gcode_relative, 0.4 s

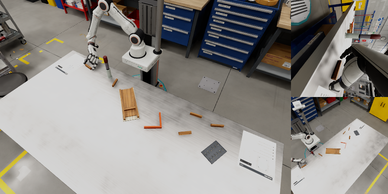R 373 -384 781, 77 -13 -63, 17 99 0, 80, tips 21 -3 176, 21 135 178, 9 62 105, -14 57 93, -31 55 85. Base. Camera 1157 757 1847, -53 -33 -78, -52 86 0

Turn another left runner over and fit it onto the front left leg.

G91 G1 X0.5 Y0.0 Z-3.1 A0.0 B0.0 C0.0 S79.5
